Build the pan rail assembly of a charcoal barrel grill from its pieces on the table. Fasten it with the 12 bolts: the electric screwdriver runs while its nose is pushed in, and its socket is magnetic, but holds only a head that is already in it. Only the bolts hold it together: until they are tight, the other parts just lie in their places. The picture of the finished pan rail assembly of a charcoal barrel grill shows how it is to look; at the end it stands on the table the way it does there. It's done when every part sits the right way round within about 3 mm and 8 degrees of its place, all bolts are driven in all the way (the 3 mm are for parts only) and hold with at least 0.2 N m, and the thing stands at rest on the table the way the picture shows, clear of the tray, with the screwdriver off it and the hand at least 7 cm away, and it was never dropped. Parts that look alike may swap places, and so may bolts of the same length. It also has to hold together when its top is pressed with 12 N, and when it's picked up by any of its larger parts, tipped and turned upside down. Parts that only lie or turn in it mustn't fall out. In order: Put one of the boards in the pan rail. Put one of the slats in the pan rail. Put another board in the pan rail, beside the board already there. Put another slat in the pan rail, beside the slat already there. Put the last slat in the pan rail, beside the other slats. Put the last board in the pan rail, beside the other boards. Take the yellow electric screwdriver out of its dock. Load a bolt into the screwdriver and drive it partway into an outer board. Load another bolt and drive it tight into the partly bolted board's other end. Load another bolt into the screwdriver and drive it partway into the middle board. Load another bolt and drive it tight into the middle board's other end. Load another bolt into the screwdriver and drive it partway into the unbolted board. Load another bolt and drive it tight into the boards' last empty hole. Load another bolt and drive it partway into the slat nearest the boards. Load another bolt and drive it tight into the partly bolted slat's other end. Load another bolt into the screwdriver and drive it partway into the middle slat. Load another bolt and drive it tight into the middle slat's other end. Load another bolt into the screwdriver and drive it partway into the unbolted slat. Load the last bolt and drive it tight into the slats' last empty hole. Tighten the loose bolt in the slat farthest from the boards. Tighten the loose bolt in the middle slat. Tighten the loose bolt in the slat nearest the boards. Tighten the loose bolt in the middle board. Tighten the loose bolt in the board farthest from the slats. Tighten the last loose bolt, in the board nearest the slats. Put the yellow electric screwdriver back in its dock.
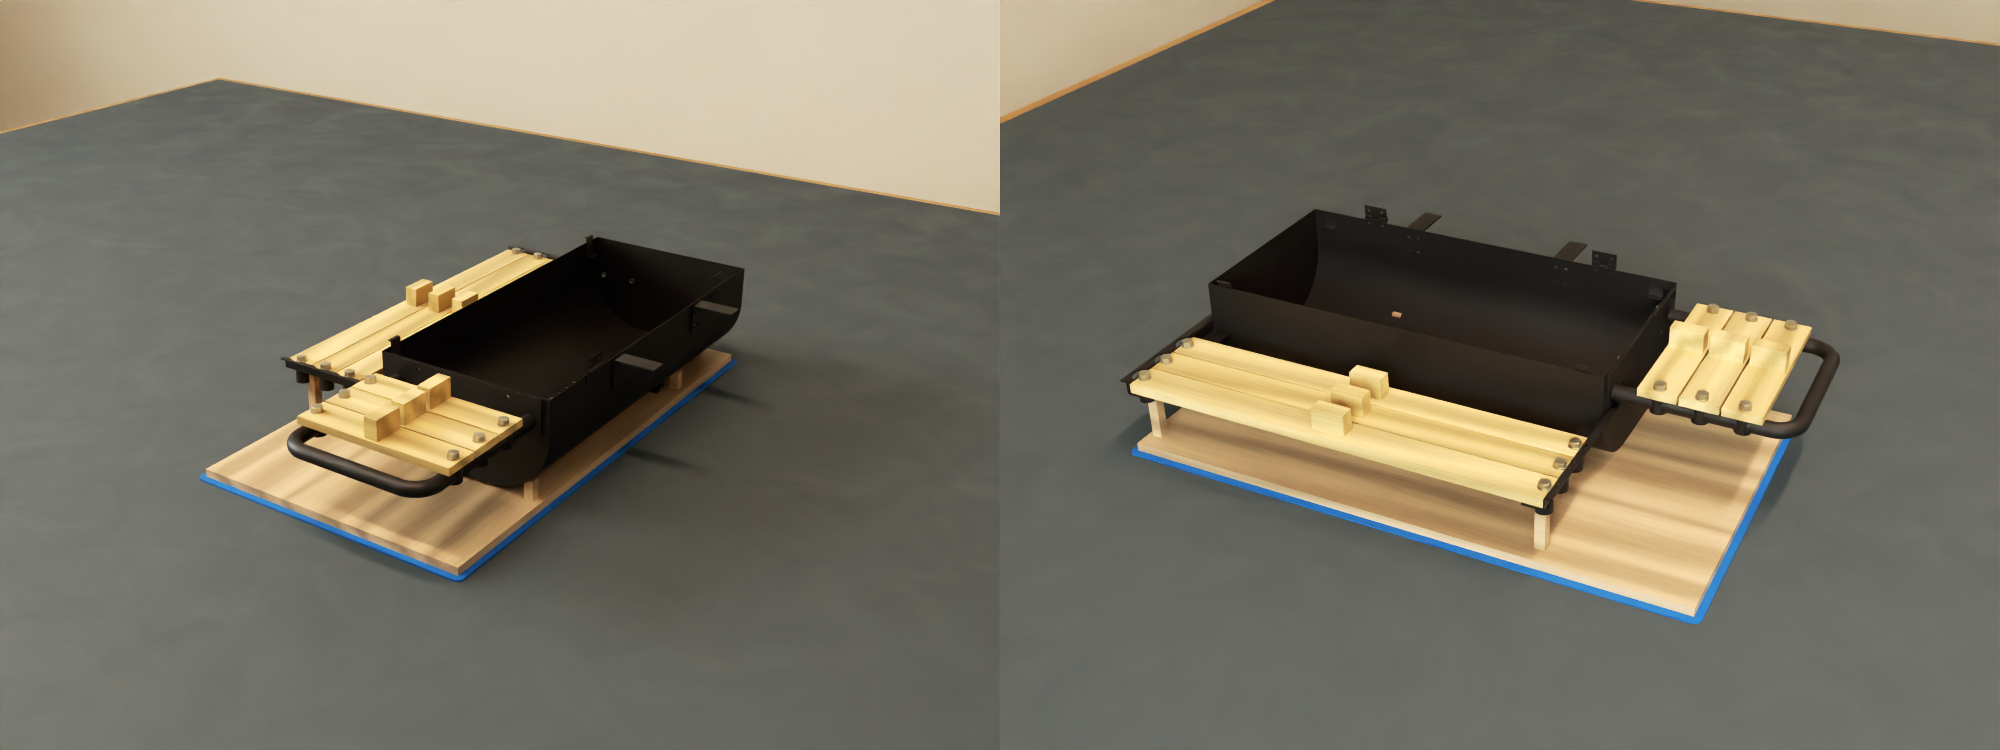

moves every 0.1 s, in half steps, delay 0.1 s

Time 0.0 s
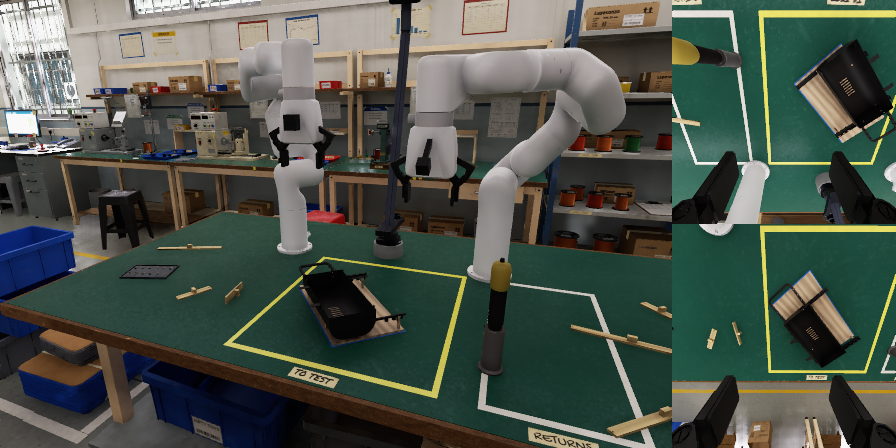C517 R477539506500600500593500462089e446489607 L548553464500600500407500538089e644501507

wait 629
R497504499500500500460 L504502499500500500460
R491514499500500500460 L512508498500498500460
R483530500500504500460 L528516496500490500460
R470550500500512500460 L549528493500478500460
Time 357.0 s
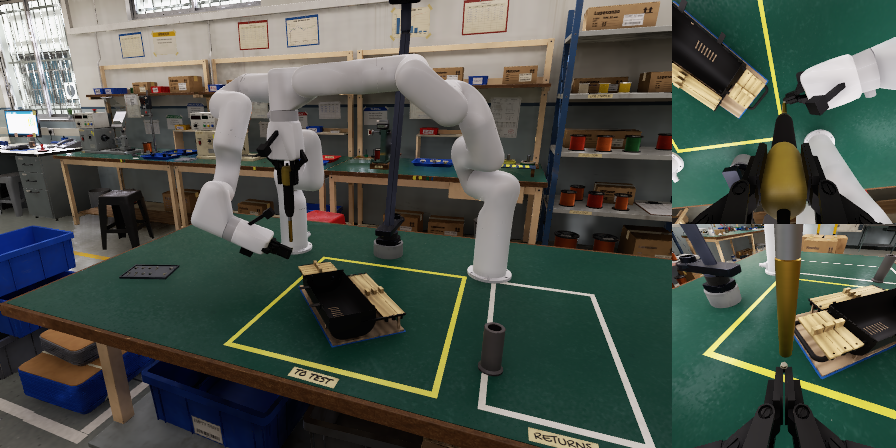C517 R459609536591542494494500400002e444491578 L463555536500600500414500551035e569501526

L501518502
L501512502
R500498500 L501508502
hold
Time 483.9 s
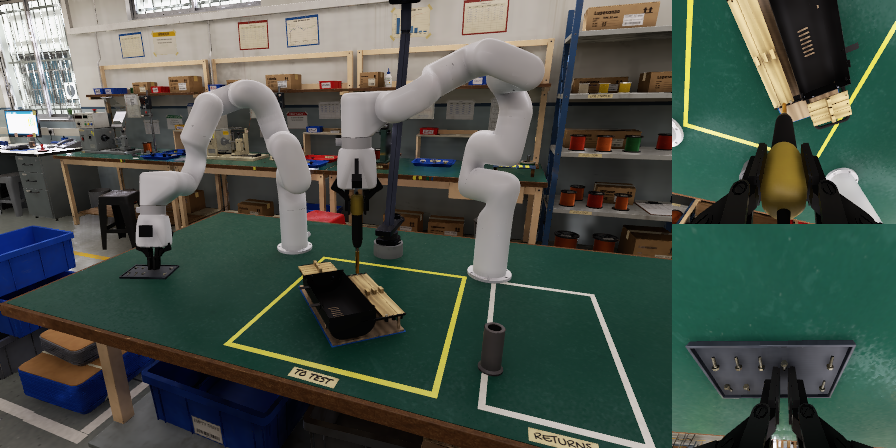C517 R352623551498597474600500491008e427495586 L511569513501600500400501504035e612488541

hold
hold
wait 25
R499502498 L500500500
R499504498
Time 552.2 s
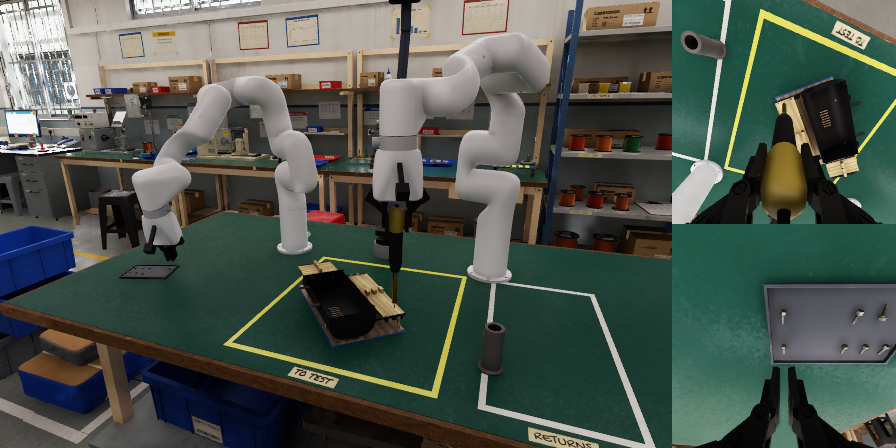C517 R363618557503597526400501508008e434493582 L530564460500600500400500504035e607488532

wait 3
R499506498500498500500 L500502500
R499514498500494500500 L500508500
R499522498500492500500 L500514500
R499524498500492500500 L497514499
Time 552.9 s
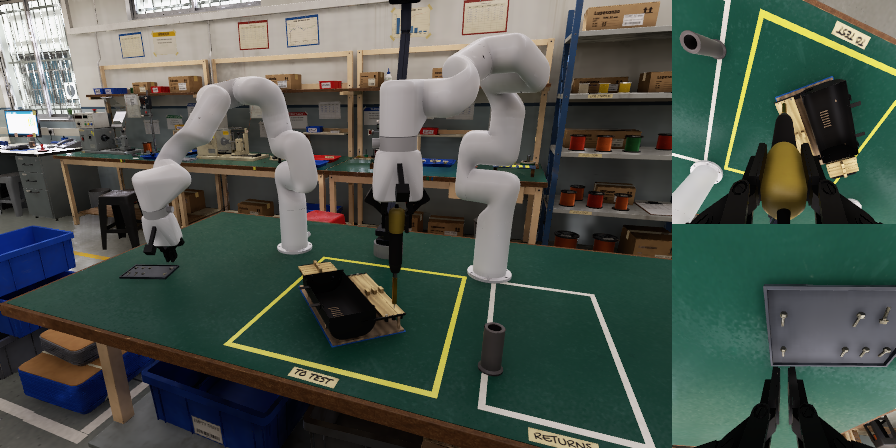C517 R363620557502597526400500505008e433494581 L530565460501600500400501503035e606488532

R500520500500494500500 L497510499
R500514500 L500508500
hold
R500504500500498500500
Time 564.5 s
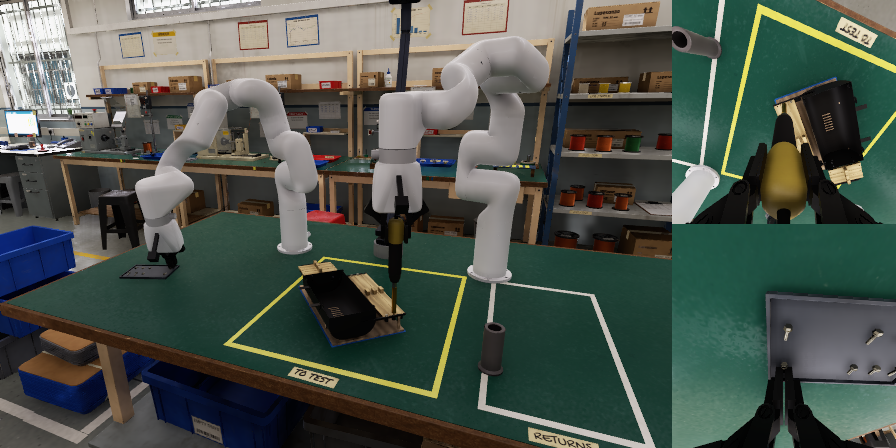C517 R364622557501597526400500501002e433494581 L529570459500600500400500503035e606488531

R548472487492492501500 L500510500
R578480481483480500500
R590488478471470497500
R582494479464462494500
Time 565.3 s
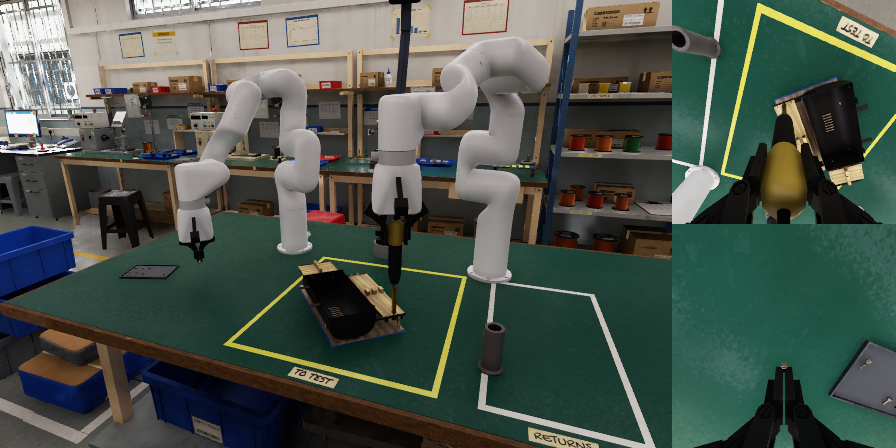C517 R394616549506599488409501459002e457487598 L529571459501600500400501503035e605488531

R582492479462456477500
R582494479463456475500
R582492481465454472500
R582490481468454471500
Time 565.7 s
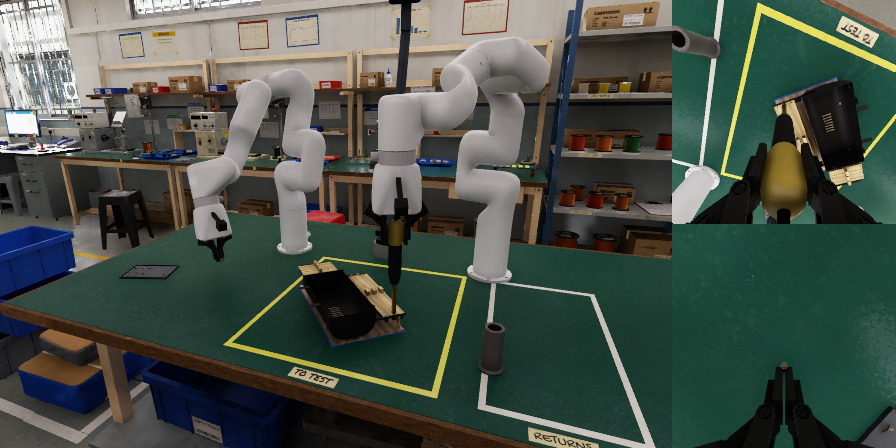C517 R411615545529591470427500432002e460488604 L529571459501600500400501503035e605488531

R581488482471456468500 L503510501
R581488484475456464500
R580488486478456461500
R584488485480454461500 L500510500
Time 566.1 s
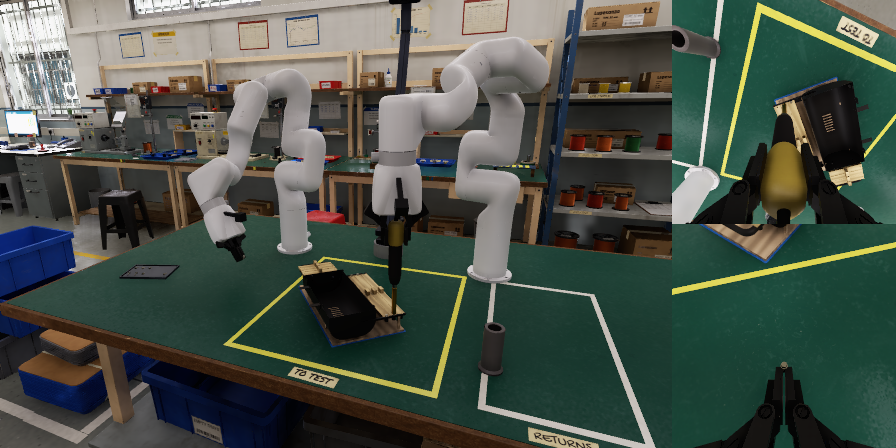C517 R428613542558575468451500413002e454488599 L529571459500600500400500504035e606488531

R584488485483454459500
R582490486487456458500
R582490486490460461500
R584492485494464466500
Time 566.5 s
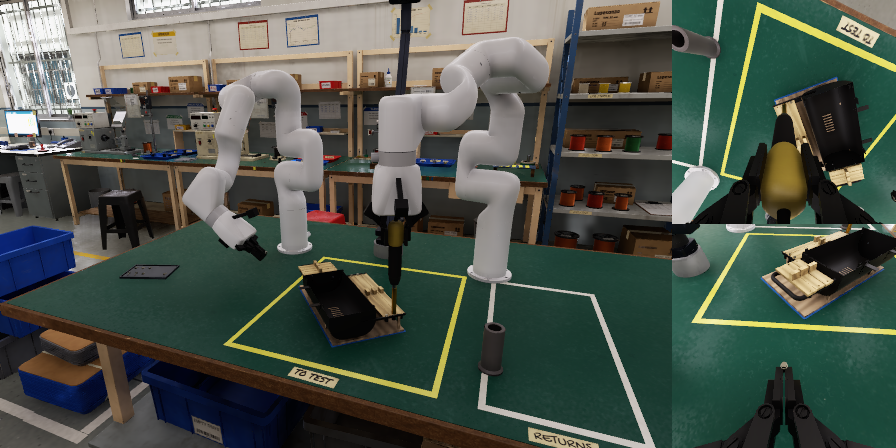C517 R446611539583553483480501402002e445490584 L529571459501600500400501503035e605488531

R574492486496474476500
R560494489499484485500
R540496492500494494500
R526498495 L501510502
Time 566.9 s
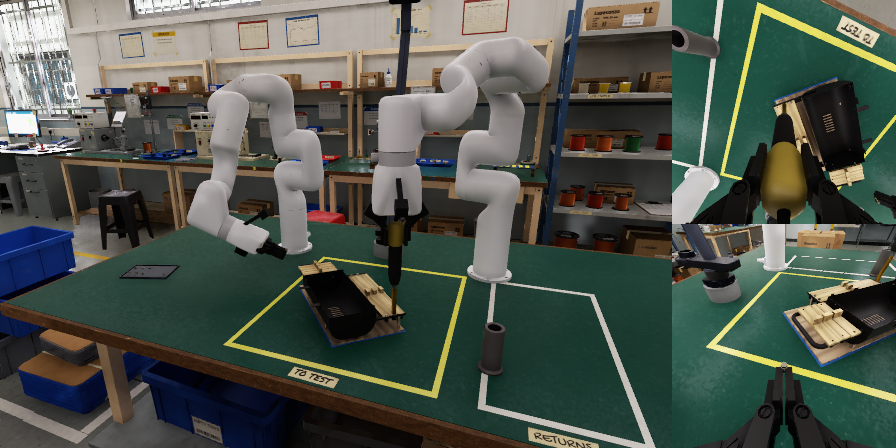C517 R457609537590543494493501400002e443492578 L529571459501600500400501503035e605488531

R514498497499500498500
hold
R500500500 L502510499
hold
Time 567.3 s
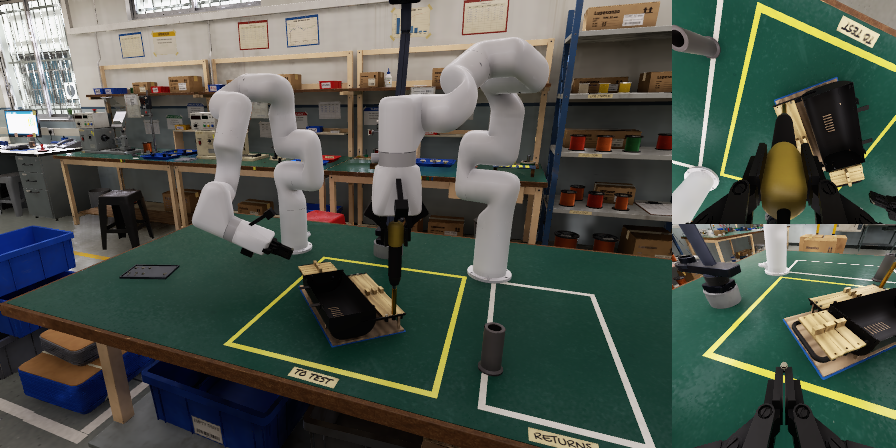C517 R460609536591542494493501400002e444491578 L529572459501600500400501504035e605488531

hold
hold
hold
L501510502
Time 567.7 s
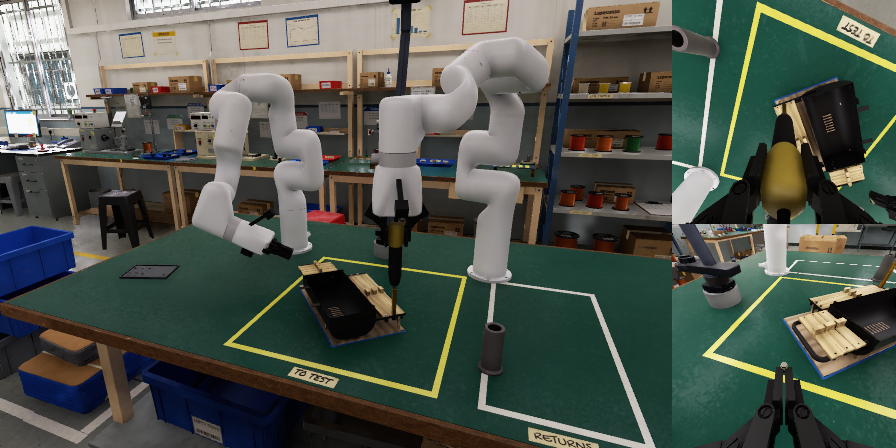C517 R460609537591542494493501400002e444491578 L529572459501600500400500503035e605488531

hold
hold
hold
hold
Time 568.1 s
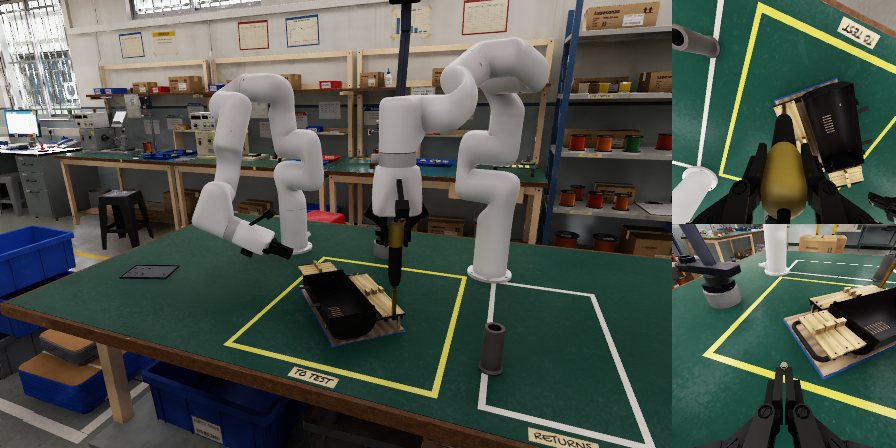C517 R460609536591542494493501400002e444491578 L529572459501600500400501503035e605488531

hold
hold
hold
hold
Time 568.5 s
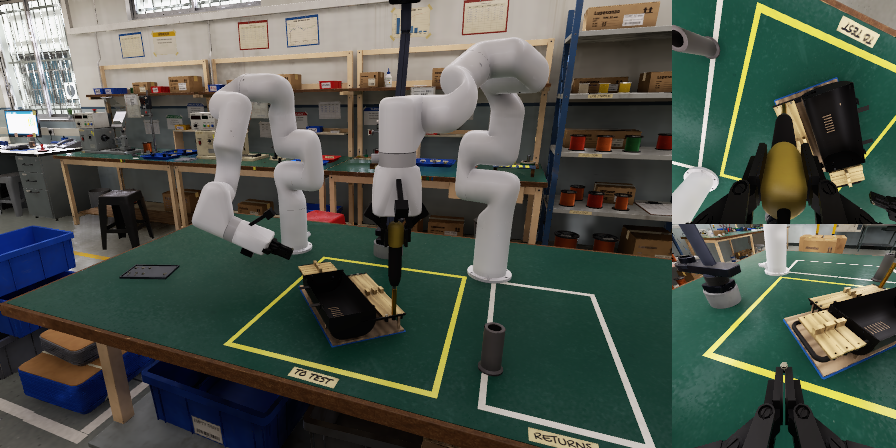C517 R460609536591542494493501400002e444491578 L529572459501600500400501503035e605488531

L500504500
L500496500
L500484500
L502474499
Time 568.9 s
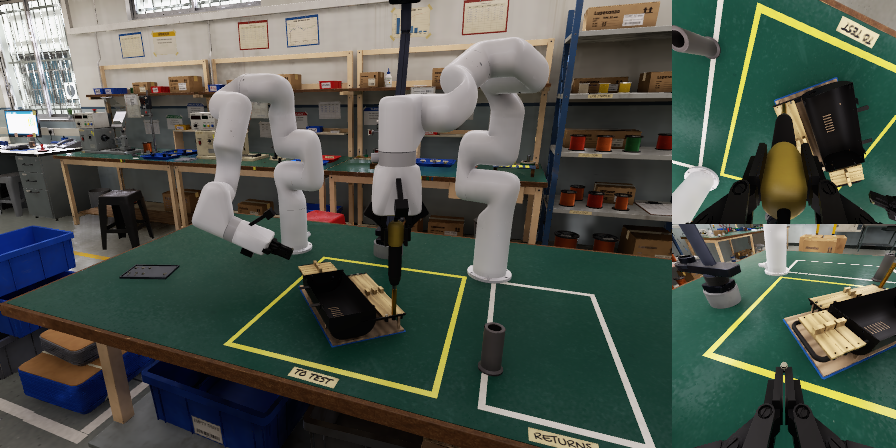C517 R460609536591542494493501400002e444491578 L529571459500600500400500503035e606488531

L500466494
L499472490
L499492492
L499496496
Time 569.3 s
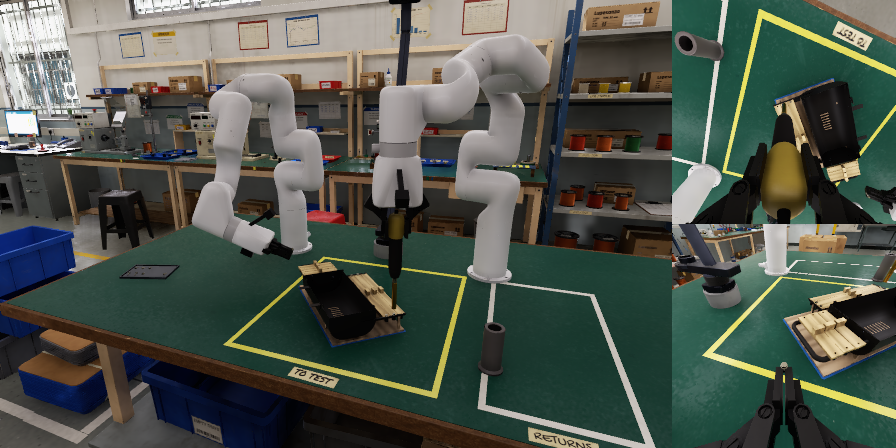C517 R460609536591542494493501400002e444491578 L529567458501600500400501503035e606488531

hold
hold
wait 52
L497494503
L491490512
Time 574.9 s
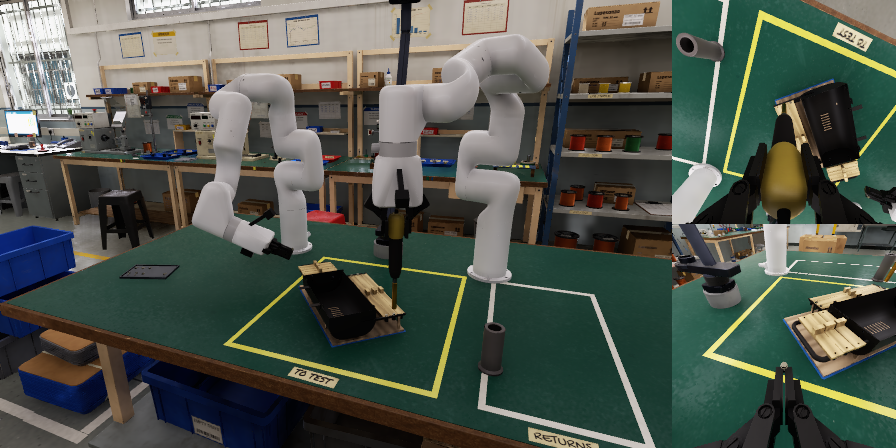C517 R460609536591542494493501400002e444491578 L529566458500600500400500503035e605488531

L479480524
L469472539500504500500
L456464554500508500500
L445460566500514500500
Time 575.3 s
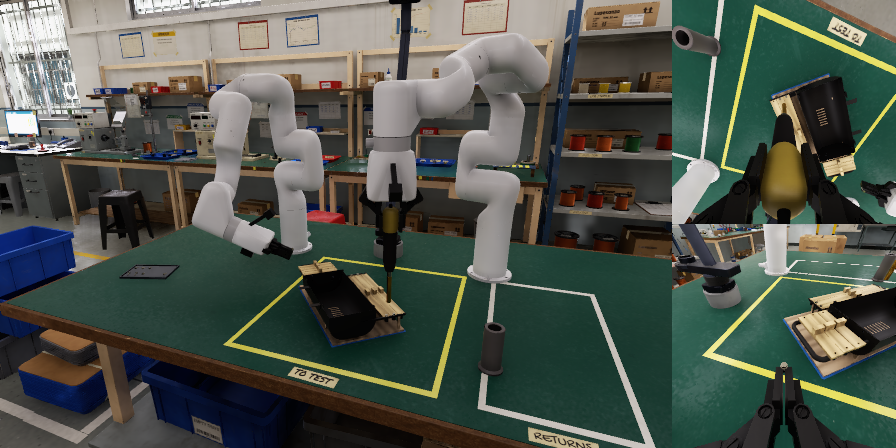C517 R460609536591542494493501400002e444491578 L525562464500600500400500505035e606488532

L434458577500520500500
L433462581500522500500
L432472584500522500500
L430476583500522500500
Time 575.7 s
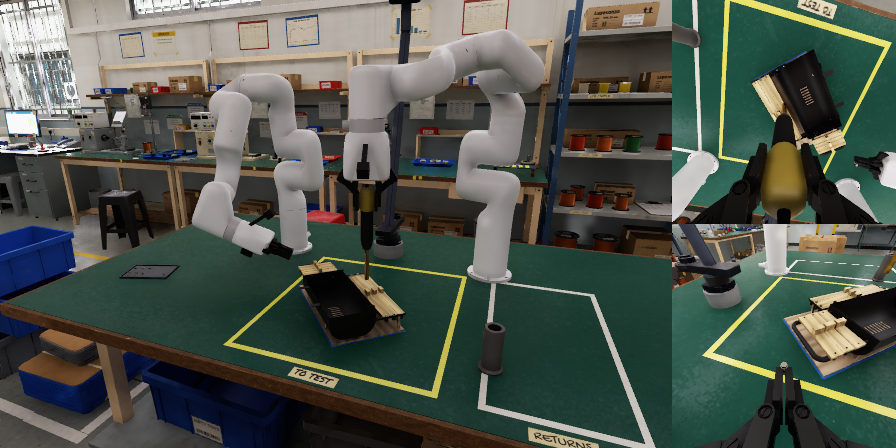C517 R460609536591542494493501400002e444491578 L512555480500600500402500518035e604488533

L430482583500522500500
L430490583500522500500
L428498585501524502500
L428500585501524502500
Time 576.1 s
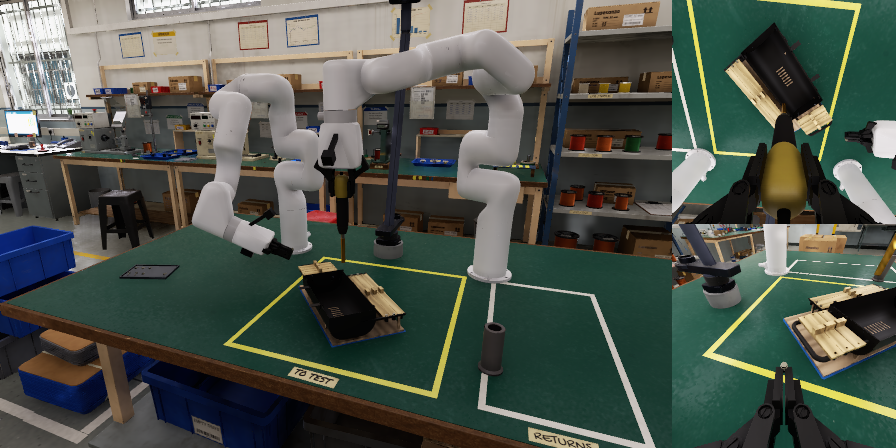C517 R460609536591542494493501400002e444491578 L495552499500600500407500536035e597489530

L432500582501522502500
L430500584500522500500
L432502582500522500500
L433502579500522500500
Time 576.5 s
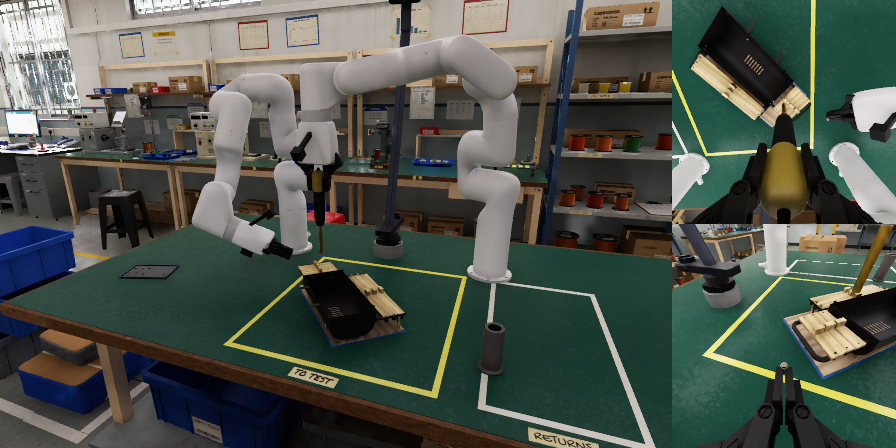C517 R460609536591542494493501400002e444491578 L483553514500600500413500548035e587492527

L434500577501520502500
L441500572501516502500
L448498561501510502500
L460498548
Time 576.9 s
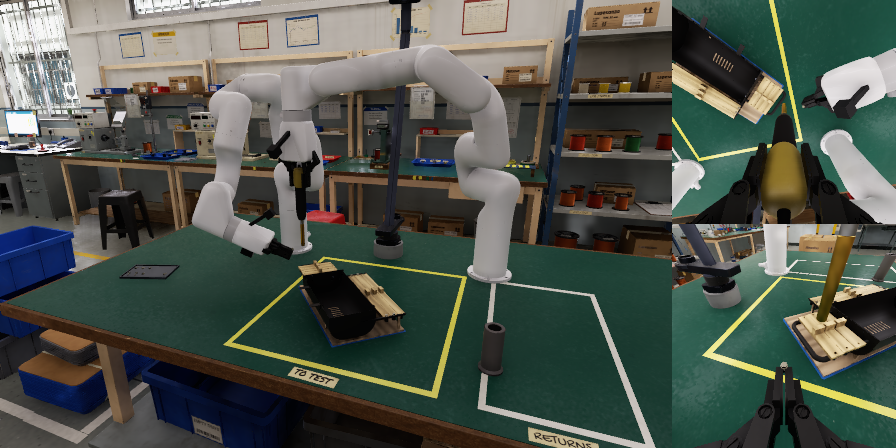C517 R460609536591542494493501400002e444491578 L469553530500600500420500560035e575498525

L470496536500502500500
L480496522
L490498512
L495498504
